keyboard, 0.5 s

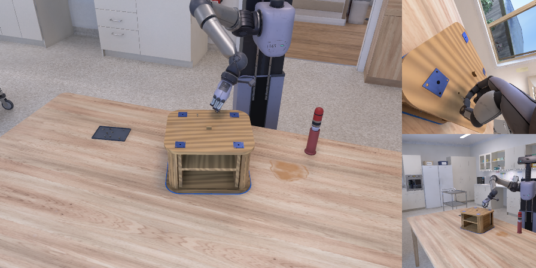R 68 710 1212, -30 95 9, -35 -2 -93, 0, tips 15 34 90, 16 45 91, 5 36 59, -8 34 52. Base. Camera 912, 0 56 83, 100 -1 0

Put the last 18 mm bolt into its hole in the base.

> a5 f2 s4 i1 q2
